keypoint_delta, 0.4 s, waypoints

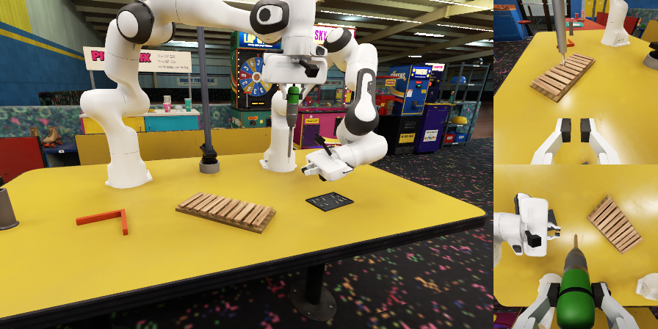R 143 24 775, -1 100 0, -95 -1 -31, 36. L 209 274 797, -95 29 -12, -13 0 99, 11. Camera 401, 0 30 95, 100 -1 0

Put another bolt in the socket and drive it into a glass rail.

R470542470467500489535500511 L497474469552574570530574571
